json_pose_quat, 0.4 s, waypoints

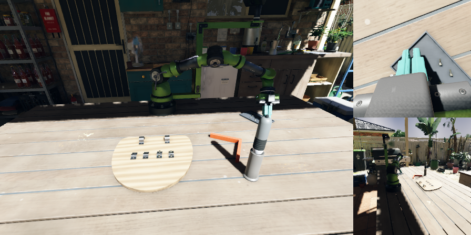R 210 532 26, 46 -8 -88, -16 -99 0, 6. Camera 906 29 422, -88 5 -47, 7 100 -2
{"arm": {"position": [0.210, 0.532, 0.026], "rotation": [0.019, 0.967, -0.080, 0.242], "gripper": 0.006}}

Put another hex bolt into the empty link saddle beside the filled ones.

{"arm": {"position": [0.221, 0.509, 0.061], "rotation": [0.030, 0.962, -0.126, 0.241], "gripper": 0.005}}
